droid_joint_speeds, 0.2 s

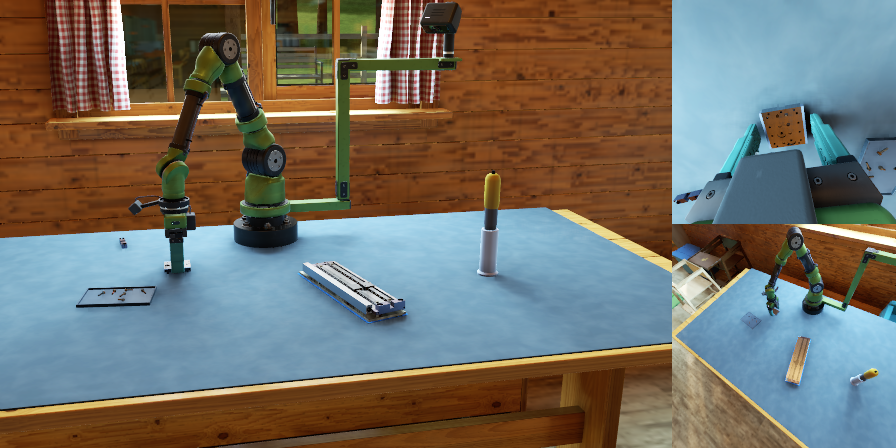R joints 53 20 5 132 -13 32 -145, 200 -231 18, 0 -1 -100, 100 4 0, 73. Camera 1844 -194 570, -94 20 -28, 20 98 0

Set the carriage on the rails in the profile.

[0.01, 0.01, 0.00, 0.00, 0.00, -0.01, 0.00, 0.65]
